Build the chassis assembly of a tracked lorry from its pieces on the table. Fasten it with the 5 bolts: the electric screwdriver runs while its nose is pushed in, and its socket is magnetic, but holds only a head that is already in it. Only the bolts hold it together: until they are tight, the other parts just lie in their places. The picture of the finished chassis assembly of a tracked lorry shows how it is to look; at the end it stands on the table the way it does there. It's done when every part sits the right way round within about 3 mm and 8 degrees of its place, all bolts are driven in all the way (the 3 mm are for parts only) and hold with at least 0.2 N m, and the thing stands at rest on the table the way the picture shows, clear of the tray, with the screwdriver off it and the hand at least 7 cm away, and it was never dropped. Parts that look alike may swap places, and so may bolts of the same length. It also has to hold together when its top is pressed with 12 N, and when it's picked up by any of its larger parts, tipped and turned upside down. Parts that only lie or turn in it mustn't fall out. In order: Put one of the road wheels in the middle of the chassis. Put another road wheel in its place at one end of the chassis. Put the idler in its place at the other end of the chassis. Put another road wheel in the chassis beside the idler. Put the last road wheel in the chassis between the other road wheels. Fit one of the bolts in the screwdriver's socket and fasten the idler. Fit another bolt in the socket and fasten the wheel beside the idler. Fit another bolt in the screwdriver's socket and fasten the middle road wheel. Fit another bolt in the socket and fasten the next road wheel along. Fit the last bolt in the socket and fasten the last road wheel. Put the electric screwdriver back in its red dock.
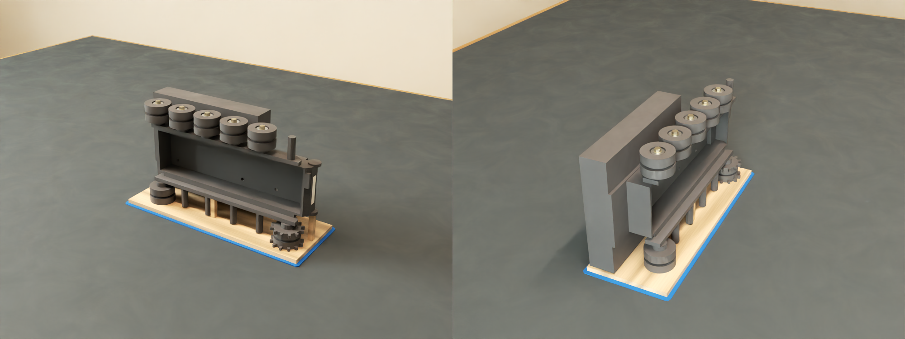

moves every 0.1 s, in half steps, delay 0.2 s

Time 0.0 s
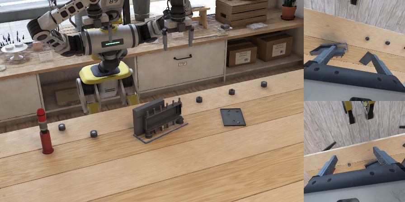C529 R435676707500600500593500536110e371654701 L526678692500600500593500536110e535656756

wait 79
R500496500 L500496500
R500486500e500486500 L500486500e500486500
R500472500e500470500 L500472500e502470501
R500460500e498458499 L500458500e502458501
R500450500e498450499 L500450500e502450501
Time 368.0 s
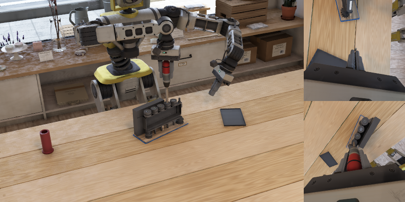C529 R511690642500600499402500522031e440641637 L559730679447584491478497597002e593679755

R500516500 L423482497487502549500
L449490498491502532500
L475496498495500516500
hold
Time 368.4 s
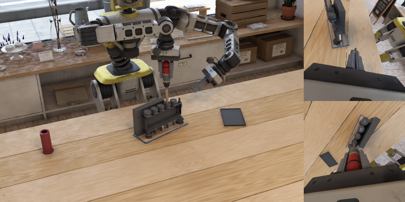C529 R511691642500600499402500522031e440641637 L540725679418554483480500598002e592684759

L498500499
hold
hold
hold
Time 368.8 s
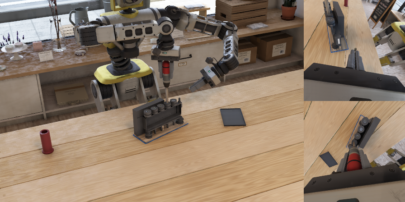C529 R511691642500600499402500522031e440641637 L539725679417553482479500598002e591685759

hold
hold
hold
hold
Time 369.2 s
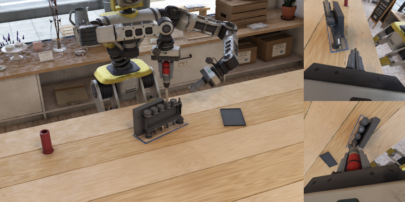C529 R511691642500600499402500522031e440641637 L539725679417553482479500598002e591685759

hold
hold
hold
hold
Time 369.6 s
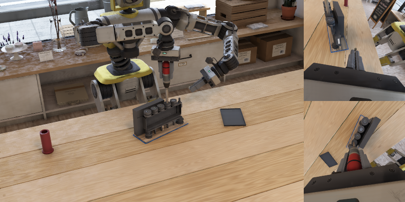C529 R511691642500600499402500522031e440641637 L539725679417553482479500598002e591685759

hold
hold
hold
hold
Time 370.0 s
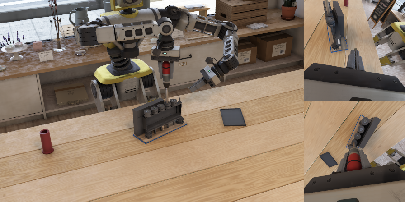C529 R511691642500600499402500522031e440641637 L539725679417553482479500598002e591685759

hold
hold
hold
hold
